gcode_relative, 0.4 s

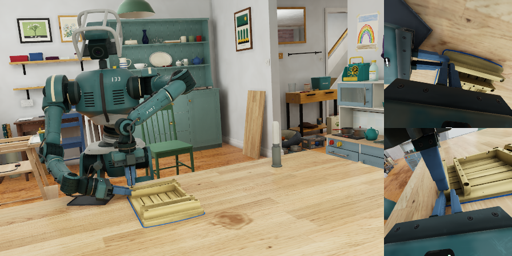R 468 96 28, -21 92 -32, 97 23 1, 13. L 460 107 61, 0 0 -100, -30 96 0, 4. Base. Camera 1702 215 447, -98 11 -16, 12 99 -8

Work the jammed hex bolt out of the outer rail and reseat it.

T1 G91 G1 X0.0 Y0.0 Z0.0 A0.0 B0.0 C0.0 S0.0
T2 G91 G1 X0.5 Y-0.2 Z0.2 A0.1 B-0.2 C0.1 S19.5
